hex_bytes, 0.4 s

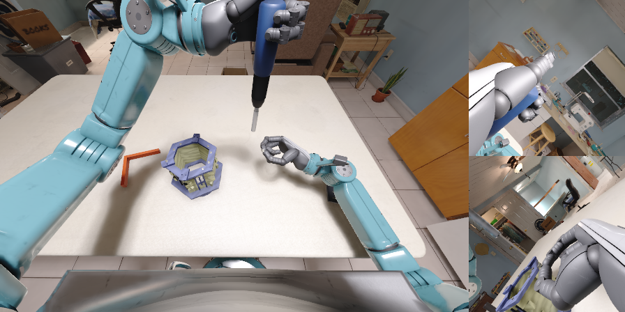R 76 362 264, -97 -5 -25, -25 -2 97, 0, tips 18 40 106, 19 53 107, 6 45 63. L 80 67 224, 63 -2 -77, -77 -1 -63, 0, tips 66 -94 80, 22 -47 81, 5 -41 77. Base. Head 0 55. Camera 525, 0 82 57, 100 0 0

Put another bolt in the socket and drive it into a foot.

7D389497E7FF9A07EBFFF800800800800800800800800800800800800800800800FFF800800800800800800800800800800800800800800
